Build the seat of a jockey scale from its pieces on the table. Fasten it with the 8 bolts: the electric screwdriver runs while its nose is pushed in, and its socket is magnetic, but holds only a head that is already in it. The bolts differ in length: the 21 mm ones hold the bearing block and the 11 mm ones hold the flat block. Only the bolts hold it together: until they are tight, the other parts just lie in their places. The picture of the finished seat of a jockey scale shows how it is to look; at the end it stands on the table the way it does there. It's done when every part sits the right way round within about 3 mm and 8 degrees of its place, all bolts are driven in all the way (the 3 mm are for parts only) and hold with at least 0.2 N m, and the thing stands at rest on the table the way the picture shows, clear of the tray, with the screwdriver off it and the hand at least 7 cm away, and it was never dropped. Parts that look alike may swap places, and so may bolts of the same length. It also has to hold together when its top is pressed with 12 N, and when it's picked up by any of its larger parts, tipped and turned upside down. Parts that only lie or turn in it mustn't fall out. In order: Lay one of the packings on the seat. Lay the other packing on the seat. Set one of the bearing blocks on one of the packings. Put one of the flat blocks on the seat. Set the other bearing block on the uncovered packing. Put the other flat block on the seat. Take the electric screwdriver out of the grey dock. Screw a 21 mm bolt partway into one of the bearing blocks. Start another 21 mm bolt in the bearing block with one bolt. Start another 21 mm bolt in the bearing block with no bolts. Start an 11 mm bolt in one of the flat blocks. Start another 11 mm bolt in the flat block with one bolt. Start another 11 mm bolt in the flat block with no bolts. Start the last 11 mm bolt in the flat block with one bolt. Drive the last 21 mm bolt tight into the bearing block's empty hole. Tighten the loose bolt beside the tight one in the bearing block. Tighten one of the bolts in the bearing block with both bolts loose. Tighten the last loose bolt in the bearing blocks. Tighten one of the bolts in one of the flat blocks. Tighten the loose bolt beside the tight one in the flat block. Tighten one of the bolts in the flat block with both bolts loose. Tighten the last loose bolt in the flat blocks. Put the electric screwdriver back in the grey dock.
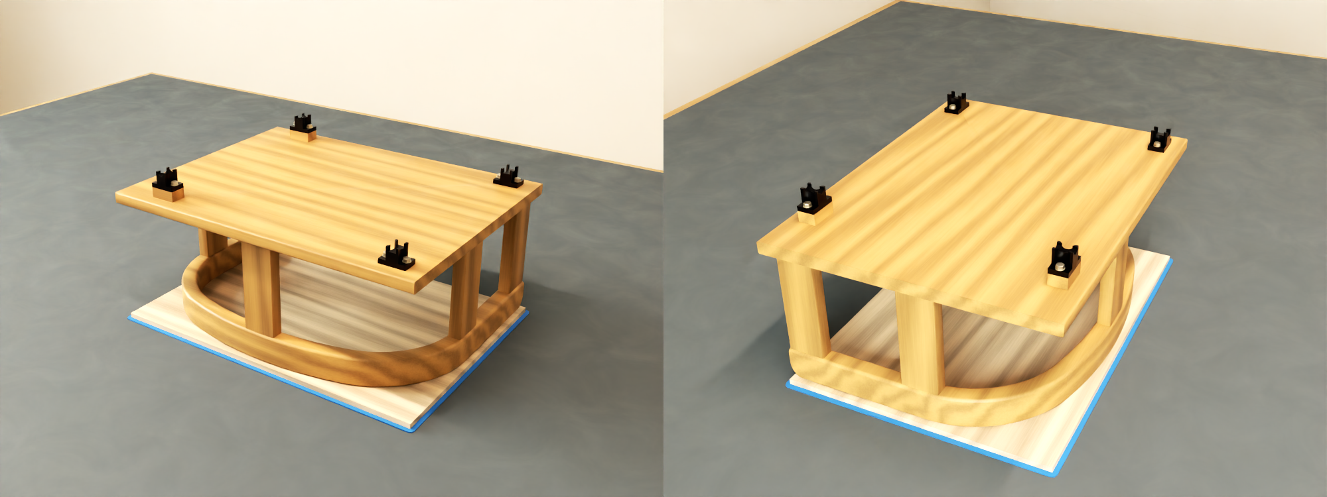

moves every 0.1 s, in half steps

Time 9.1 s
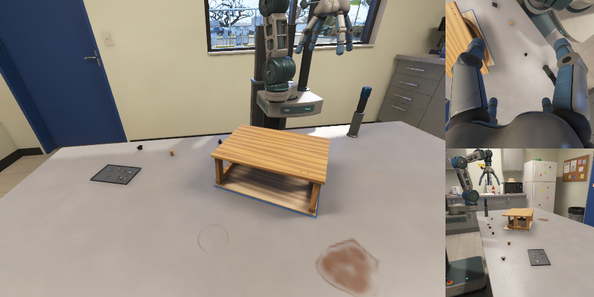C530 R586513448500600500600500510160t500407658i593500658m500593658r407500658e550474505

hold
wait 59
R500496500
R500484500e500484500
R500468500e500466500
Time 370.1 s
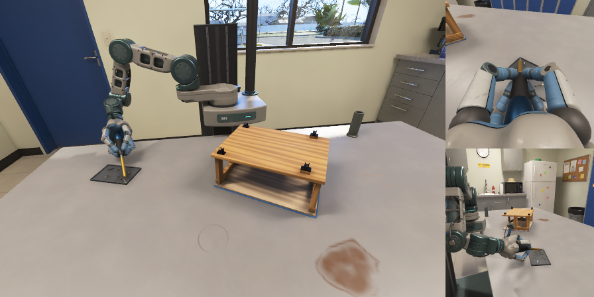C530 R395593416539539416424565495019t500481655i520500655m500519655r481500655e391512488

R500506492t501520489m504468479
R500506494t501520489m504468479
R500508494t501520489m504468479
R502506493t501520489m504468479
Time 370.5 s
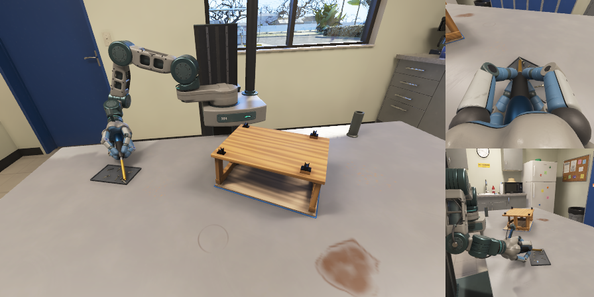C530 R395595414539539416424565495019t500481656i520500655m500519655r481500655e390513486

R502502491t501520489m504468479
R502502493t501520489m504468479
R502502493t501520489m504468479
R502502493t501520489m504468479
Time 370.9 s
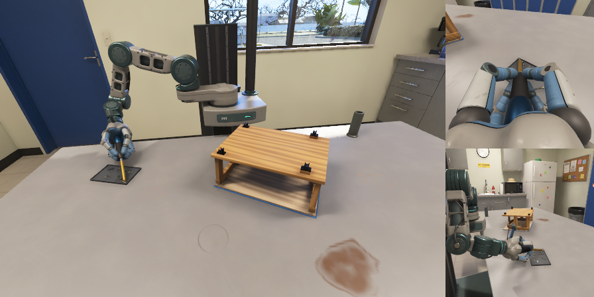C530 R395595412539538416425565495019t500481656i520500655m500519655r481500655e390514485

R502502493t501520489m504468479
R503500495t501520489m504468479
R503500495t501520489m504469479
Rt501520489m504468479
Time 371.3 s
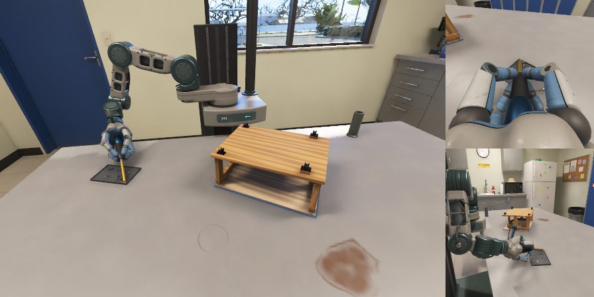C530 R396595411539538416425566495019t500481656i520500655m500519655r481500655e390514484

R501500498t501520489m504468479
Rt501520489m504468479
Rt501520489m504468479
Rt501520489m504469479
Rt501520489m504469479
R499500498t501520489m504468479
R501500496t501520489m504468479
Rt501520489m504469479
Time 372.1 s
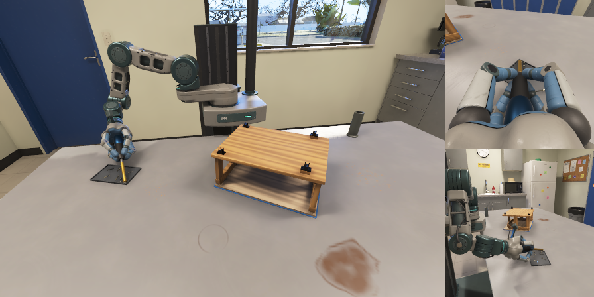C530 R396595411539538416425566495019t500481656i520500655m500519655r481500655e390514484

Rt501520489m504469479
Rt501520489m504469479
Rt501520489m504469479
Rt501520489m504469479
Rt501520489m504469479
R501502496t501520489m504469479
Rt501520489m504469479
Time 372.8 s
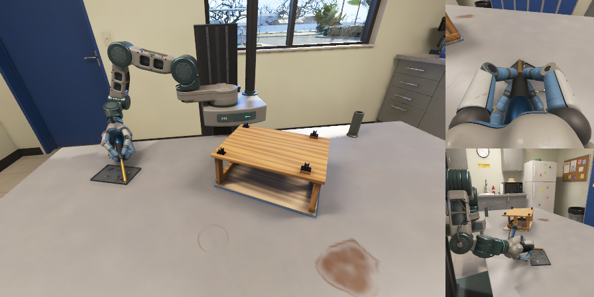C530 R396595411539538416425566495019t500481656i520500655m500519655r481500655e390514483

Rt501520489m504469479
Rt501520489m504469479
Rt501520489m504469479
Rt501520489m504469479
R499500496501502504500t501520489m504469479
R499500498495496514500t501520489m504469479
R498500499490490525500t501520489m504469479
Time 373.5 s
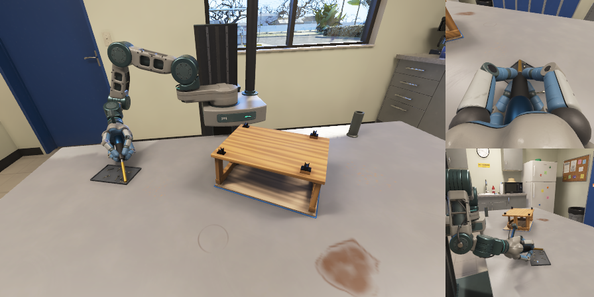C530 R397595411540538416421561490019t500481656i520500655m500519655r481500655e390514483

R498500499488488532500t501520489m504469479
R498500499486488533500t501520489m504469479
R498500499486486533500t501520489m504469479
R498500499486486533500t501520489m504469479
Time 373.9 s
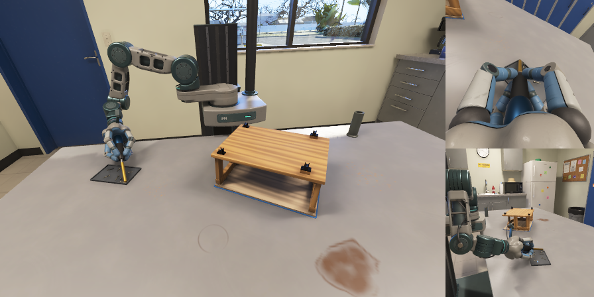C530 R396595411540538417411539476019t500481656i520500655m500519655r481500655e390514483

R499500498486486533500t501520489m504469479
R499500498486486533500t501520489m504469479
R499500498486486533500t501520489m504469479
R498500499486486533500t501520489m504469479
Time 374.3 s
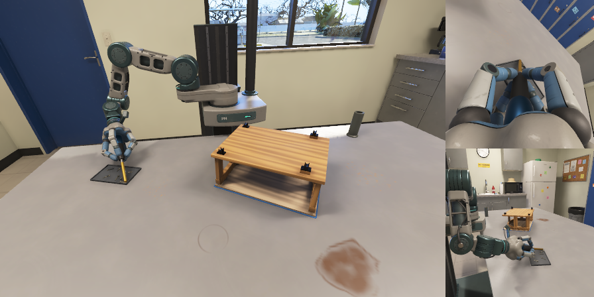C530 R396595411540538417409514462019t500481656i520500655m500519655r481500655e390514483

R498500499486488533500t501520489m504469479
R499500498486488533500t501520489m504469479
R499500496486486533500t501520488m504469479
R497500497486486533500t501520488m504469479
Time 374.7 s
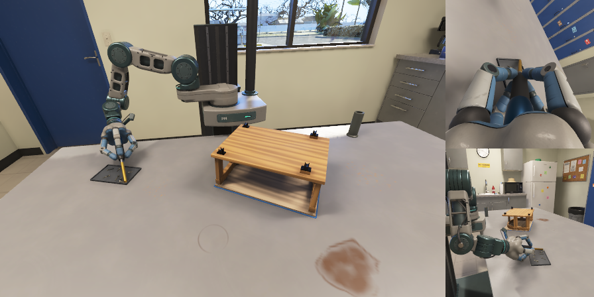C530 R396595411541538417413488452019t500480655i520500655m500519655r481500655e390514484

R497500497486486531500t501520488m504469479
R499500498486486531500t501520489m504469479
R499500498486488533500t501520489m504469479
R499498498486488533500t501520489m504469479
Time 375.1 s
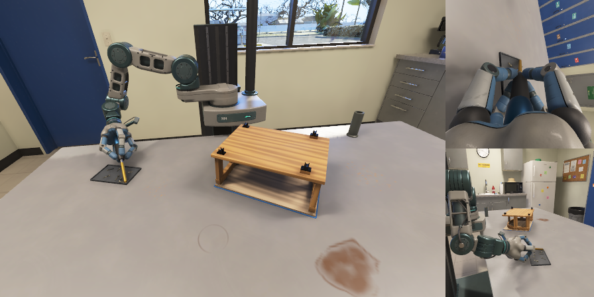C530 R396595410541539417425462446019t500481655i520500655m500519655r481500655e390515483

R499498498486486533500t501520488m504469479
R499500498486486533500t501520488m504469479
R499500498486486531500t501520488m504469479
R499500498488488530500t501520489m504469479
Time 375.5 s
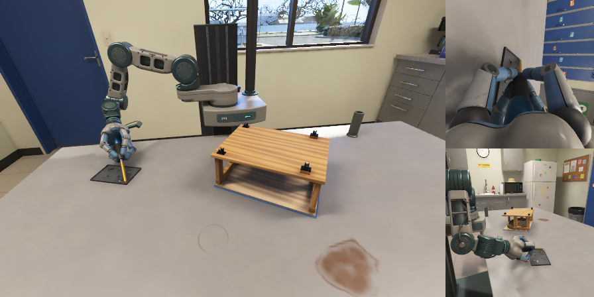C530 R396595410541539418443440443019t500481655i520500655m500519655r481500655e390514483

R501498496491492521500t501520488m504469479
R501496496t501520488m504469479
R499496496t501520488m504469479
R499494498t501520488m504469479
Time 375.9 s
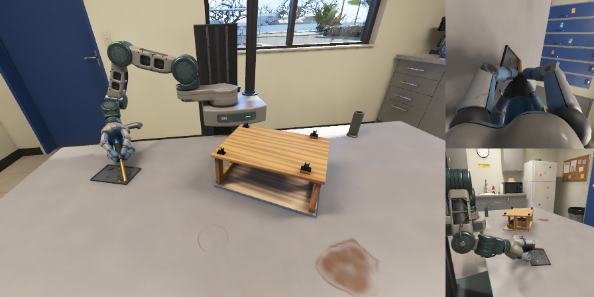C530 R396595410541539418449435444019t500480655i520500655m500519655r481500655e390514483

Rt501520488m505469479
R502496499t501520488m504469479
R502496499t501520488m505469479
R501496502t501520488m505469479
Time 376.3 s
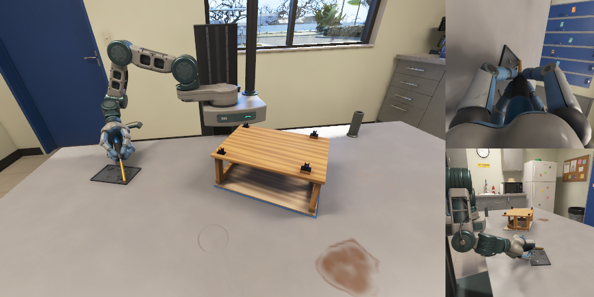C530 R396594410540539417448435444019t500481655i520500655m500519655r481500655e391513483

R499496504t501520488m505469479e499502511
R496496507t501520488m505469479
R495494512t501520488m505469479
R496492509t501520488m505469479
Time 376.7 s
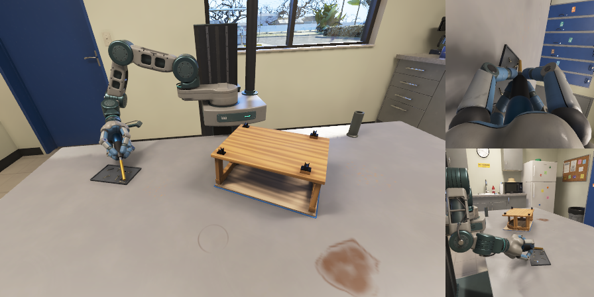C530 R395593411540540417448436444019t500481655i520500655m500519655r481500655e391513485

R499484504507500504500t501520488m505469479
R500472500517500508500t501520488m505469479
R504458491524500512500t501520488m505469479
R506446486531500514500t501520488m505469479
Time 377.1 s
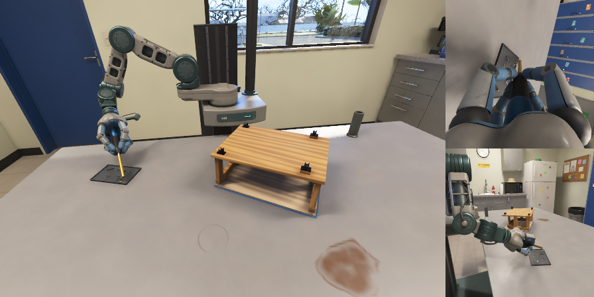C530 R395587411537553423452440436019t500481655i520500655m500519655r481500655e396501483

R507444479533500516500t501520488m505469479
R509450471536498517500t501520488m505469479
R509456464538498519500t501520488m505469479
R510458460538500519500t501520488m505469479
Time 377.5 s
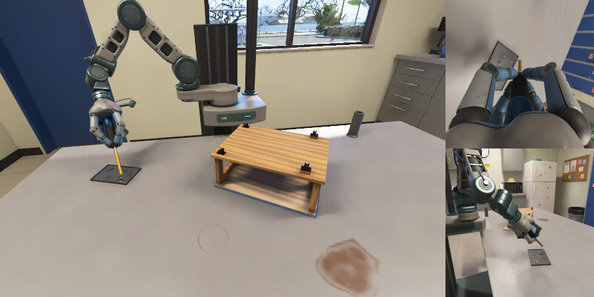C530 R397577405529575441459454421019t500481655i520500655m500519655r481500655e413481474

R512460459536500519500t501520488m505469479
R511464458536500519500t501520488m505469479
R513468455538500519500t501520488m505469479
R514472453538500519500t501520488m505469479
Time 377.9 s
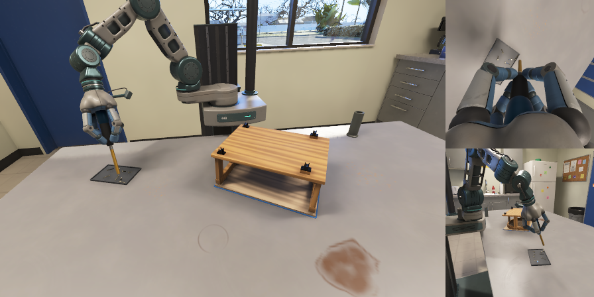C530 R399570397518592464464472411019t500481655i520500655m500519655r481500655e428474463

R514474453536500519500t501520488m505469479
R514476451536500519500t501520488m505469479
R515480450536500519500t501520488m505469479
R517486454536502517500t501520488m505469479
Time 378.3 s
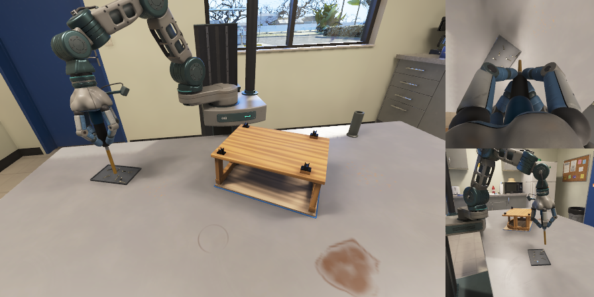C530 R402566387505599489466492406019t500481655i520500655m500519655r481500655e437473449

R513490465526502514500t501520488m505469479
R508494477515500510500t501520488m505469479
R504498491t501520488m505469479
R501498498502500501500t501520488m505469479
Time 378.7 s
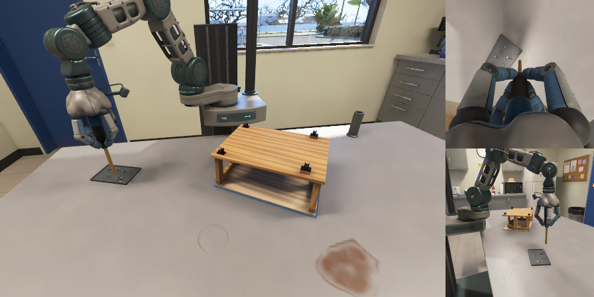C530 R403565384500600499466499406019t500481655i520500655m500519655r481500655e441475440

R500498500t501520488m505469479
Rt501520488m505469479
Rt501520488m505469479
Rt501520488m505469479
Rt501520488m505469479
Rt501520488m505469479
Rt501520488m505469479
Rt501520488m505469479
Rt501520488m505469479
Rt501520488m505469479
Rt501520488m505469479
Rt501520488m505469479
Rt501520488m505469479
Rt501520488m505469479
Rt501520488i465500474m505469479
Rt501520488m505469479
Rt501520488m505469479
Rt501520488m505469479
Rt501520488m505469479
Rt501520488m505469479
Rt501520488m505469479
Rt501520488m505469479
Rt501520488m505469479
Rt501520488m505469479
Rt501520488m505469479
Rt501520488m505469479
Rt501520488m505469479
Rt501520488m505469479
Rt501520488m505469479
Rt501520488m505469479
Rt501520488m505469479
Rt501520488m505469479
Rt501520488m505469479
Rt501520488m505469479
Rt501520488m505469479
Rt501520488m505469479
R500498500500502500500t501520488m505469479
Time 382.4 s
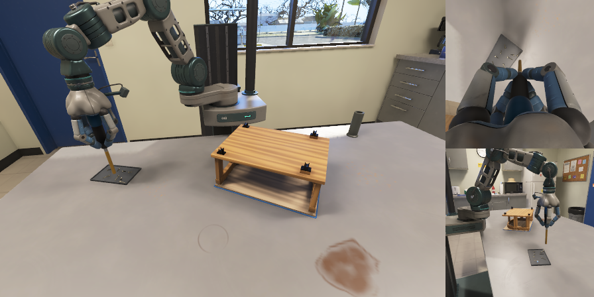C530 R403565384500600500466500406019t500481655i520500655m500519655r481500655e441475440

R500500500500504500500t501520488m505469479
R499500504500516500500t501520488m505469479
R496502509500540500500t501520488m505469479
R495504514500560500500t501520488m505469479
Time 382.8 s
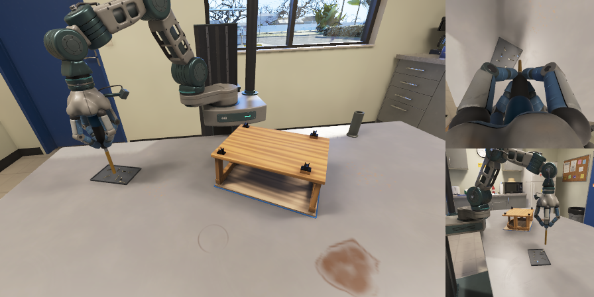C530 R403566385500600500447500415019t500481655i520500655m500519655r481500655e441475440

R494506516500576500500t501520488m505469479r534500474
R495506518500586500500t501520488m505469479
R495508520500588500500t501520488m505469479e500498508
R493508521500588500500t501520489m505469480
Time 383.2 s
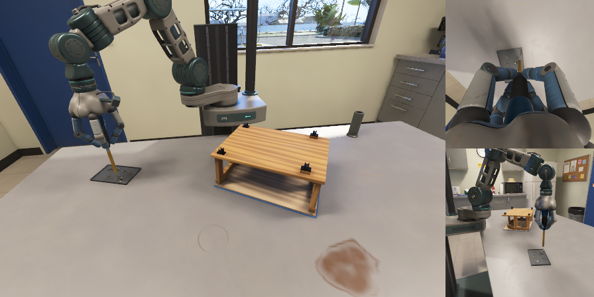C530 R401568389500600500407500463019t500481655i520500655m500519655r481500655e442474441

R491508521500588500500t501520489m505469480
R493506519500586500500t501520489m505469480
R495506518500586500500t501520488m505469479
R493506521500588500500t501520488m505469479
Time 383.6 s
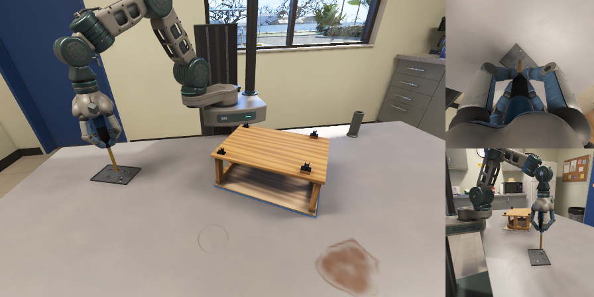C530 R400570393500600500404500528019t500481655i520500655m500519655r481500655e443474442

R496508522500588500500t501520488m505469479
R495508520500580500500t501520489m505469480
R494510514500564500500t501520489m505469480
R496510509500544500500t501520489m505469480
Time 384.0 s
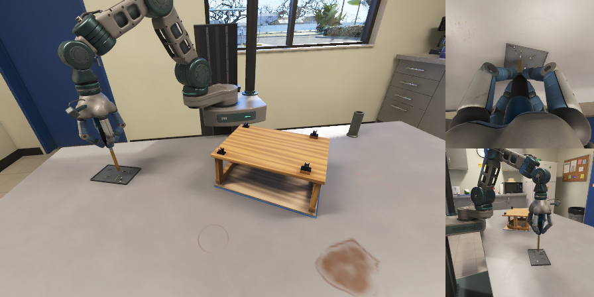C530 R398572397500600500433500574019t500481655i520500655m500519655r481500655e444473442

R499508504501522502500t501520488m505469479
R499504502t501520488m505469479
R498500501500502500500t501520488m505469479
R500498500t501520489m505469480
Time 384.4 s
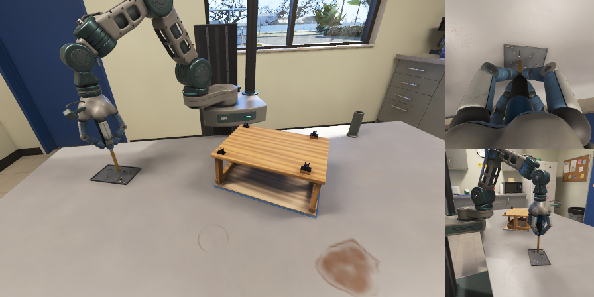C530 R398573397500600500438500578019t500481655i520500655m500519655r481500655e444473441

Rt501520489m505469480r534500475
Rt501520489m505469480
Rt501520488m505469479
Rt501520488m505469479
Rt501520488m505469479
Rt501520489m505469480
Rt501520489m505469480
Rt501520488m505469479
Rt501520488m505469479
Rt501520488m505469479
Rt501520489m505469480
Rt501520489m505469479
Rt501520489m505469479
Rt501520488m505469479
Rt501520488m505469479
Rt501520488m505469479
Rt501520489m505469479
Rt501520489m505469479
Rt501520489m505469479
Rt501520488m505469479
Rt501520488m505469479
Rt501520489m505469479
Rt501520489m505469479
Rt501520489m505469479
Rt501520489m505469479
Rt501520489m505469479
Rt501520488m505469479
Rt501520488m505469479
Rt501520489m505469479
Rt501520489m505469479
Rt501520489m505469479
Rt501520489m505469479
Rt501520489m505469479
Rt501520489m505469479
Rt501520489m505469479
R499500496t501520489m505469479
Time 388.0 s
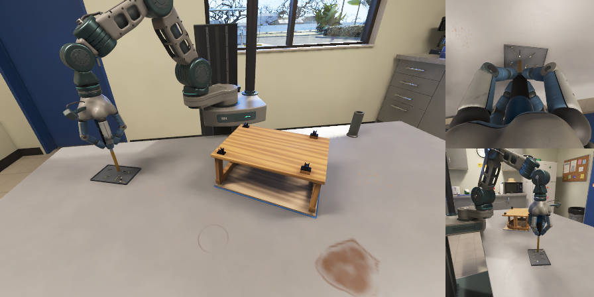C530 R398573397500600500438500578019t500481655i520500655m500519655r481500655e444473441

R500502492t501520489m505469479
R500504485t501520489m505469479
R501506481t501520489m505469479
R501506487t501520489m505469479
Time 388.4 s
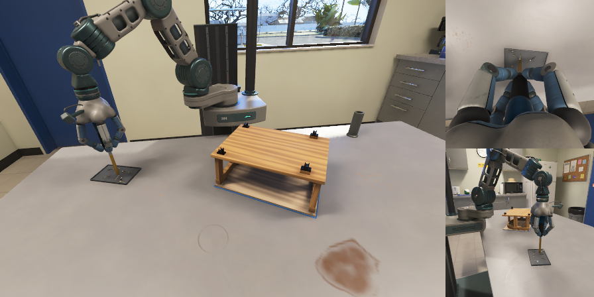C530 R398575394500600500438500578019t500481655i520500655m500519655r481500655e443475439

R499504496t501520489m505469479
Rt501520489m505469479
Rt501520489m505469479
Rt501520489m505469479
Rt501520489m505469479
Rt501520489m505469479
R500500500t501520489m505469479
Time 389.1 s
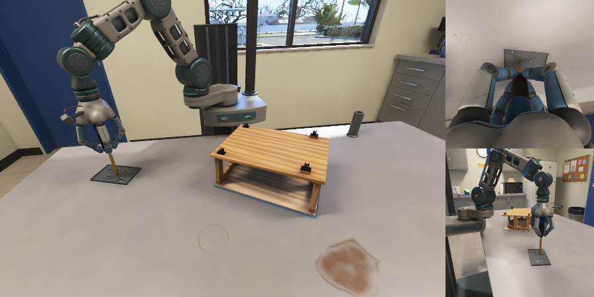C530 R398575394500600500438500578019t500481655i520500655m500519655r481500655e442475439

R500502500t501520489m505469479
R500502500t501520489m505469479
R500502500t501520489m505469479
R500502500t501520489m505469479
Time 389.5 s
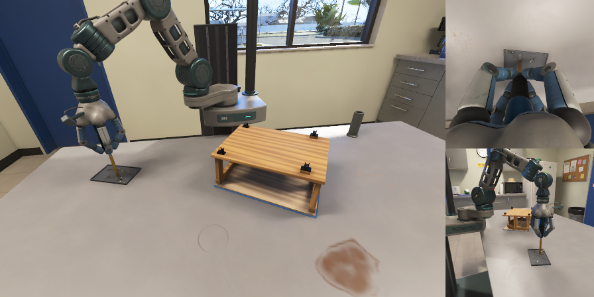C530 R398576394500600500438500578019t500481655i520500655m500519655r481500655e442475438

R500504500t501520489m505469479
Rt501520489m505469479
R500504500t501520489m505469479
Rt501520489m505469479
Rt501520489m505469479
Rt501520489m505469480
Rt501520489m505469480
Rt501520489m505469479
Rt501520489m505469479
Rt501520489m505469479
Rt501520489m505469480
Rt501520489m505469480
Rt501520489m505469479e513502486
R499502502500508500500t501520489m505469479
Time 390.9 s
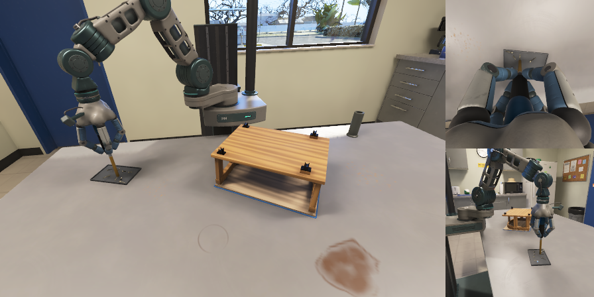C530 R398576394500600500438500578019t500481655i520500655m500519655r481500655e443475437

R493502504502520499500t501520489m505469480
R482502509502536499500t501520489m505469479
R474502511500554500500t501520489m505469480
R470500512500562500500t501520489m505469480
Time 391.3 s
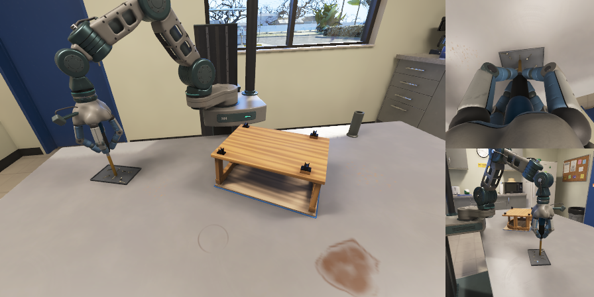C530 R395576395500600500460500592019t500481655i520500655m500519655r481500655e442476436

R467500515500562500500t501520489m505469480
R467500515500548500500t501520489m505469479
R471502514501524502500t501520489m505469480
R471502514501508502500t501520489m505469479
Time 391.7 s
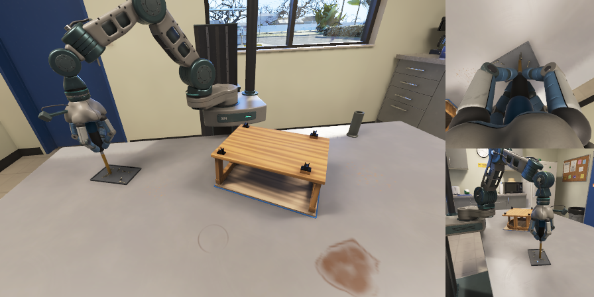C530 R388576398500600500494500600019t500481655i520500655m500519655r481500655e439478437

R470502512t501520489m505469480
R471502508t501520489m505469480
R477502498t501520489m505469480
R482502486t501520489m505469480
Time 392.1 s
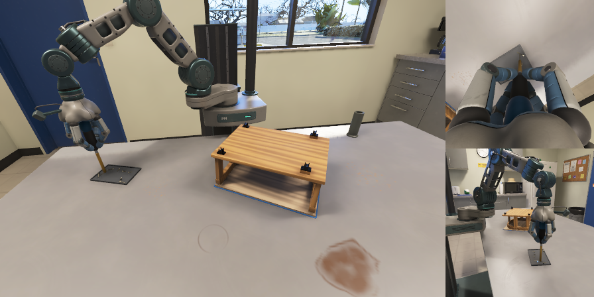C530 R382576400500600500495500600019t500481655i520500655m500519655r481500655e435480437

R487502476t501520488m505469479
R489502476t501520488m505469479
R491502482t501520489m505469479
R493498489t501520489m505469479
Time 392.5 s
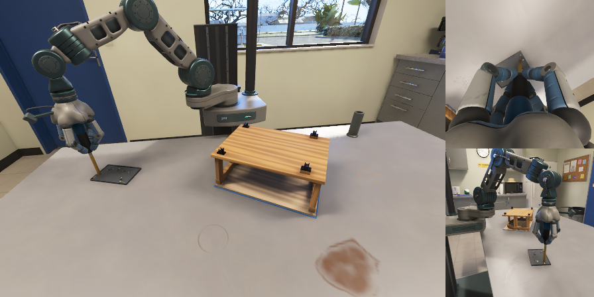C530 R379576396500600500495500600019t500481655i520500655m500519655r481500655e433483434

R496492493t501520489m505469479
R499488496t501520489m505469479
R500486500t501520489m505469480
R503488503499500502500t501520489m505469480
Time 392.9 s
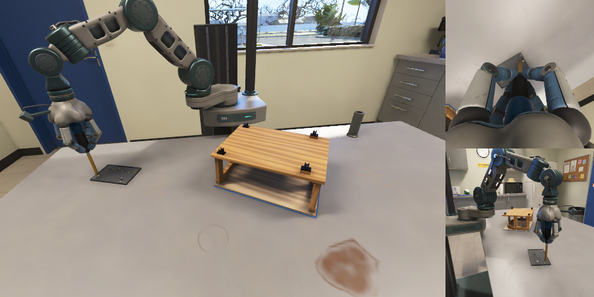C530 R379575395500600500494500600019t500481655i520500655m500519655r481500655e433483434

R506492507495500504500t501520488m505469479
R515496517488500509500t501520488m505469479
R524498529479500520500t501520488m505469479
R533500537472500526500t501520489m505469479
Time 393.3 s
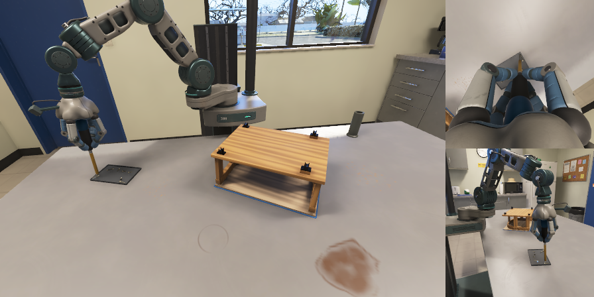C530 R381574398491599491494508599019t500481655i520500655m500519655r481500655e440476440

R536502540470500527500t501520489m505469479
R533506539471500524500t501520489m505469479
R535508536471500524500t501520488m505469479e548474553
R529508531475500521500t501520488m505469479
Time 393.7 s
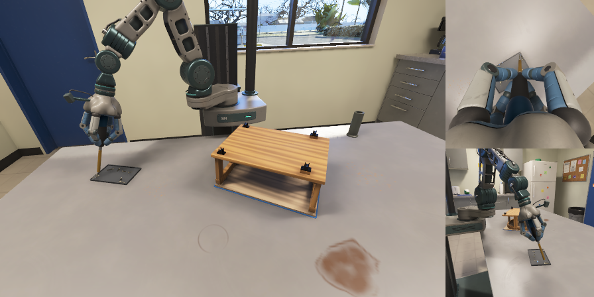C530 R388576406472591470490529595019t500481655i520500655m500519655r481500655e453468452

R519508524483500515500t501520489m505469479
R512508513490500509500t501520489m505469479
R511506509491500506500t501520489m505469479
R509506510491500506500t501520488m505469479
